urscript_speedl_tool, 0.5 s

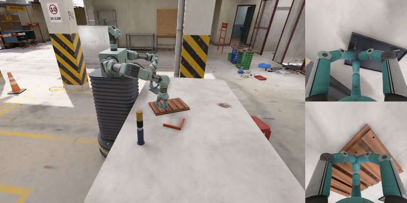R 81 657 1131, -1 100 0, -55 0 83, 0, tips 0 -9 132, 6 5 131, -7 4 131. L 7 685 1614, 0 100 0, 99 0 -15, 12, tips 0 14 133, 12 -7 133, -12 -7 133. Base. Camera 702, 0 47 88, 100 0 0

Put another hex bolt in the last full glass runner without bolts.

speedl(in_tool([-0.002, -0.001, 0.018, 0.00, 0.00, 0.00]), a=5) # right
rq_move(255) # right
set_thumb([0.000, 0.000, 0.000]) # right
set_index([0.002, -0.003, 0.000]) # right
set_middle([0.002, 0.002, -0.002]) # right
speedl(in_tool([0.000, 0.000, 0.000, 0.00, 0.00, 0.00]), a=5) # left
rq_move(234) # left
set_thumb([0.000, 0.000, 0.000]) # left
set_index([0.000, 0.000, 0.000]) # left
set_middle([0.000, 0.000, 0.000]) # left
set_base([0.000, 0.000, 0.000])
